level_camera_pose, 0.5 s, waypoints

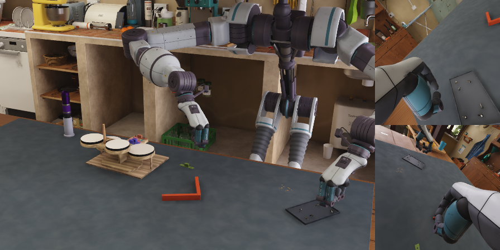R 43 671 1486, 1 100 -1, 35 -1 -94, 0, tips 24 50 133, 28 65 135, 9 55 85. L 444 717 1159, 0 100 0, 78 0 63, 0, tips 24 -44 134, 27 -72 136, 9 -54 93. Base. Camera 1547, 0 37 93, 100 0 0
R511668621501600499535499406000t500500500i500500500m500500500 L611679540500600500578500563000t500500500i500500500m500500500 B500500500

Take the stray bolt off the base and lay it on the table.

R533670606501600499516499401000t500501499m500500501 L611679540500600500579501562001
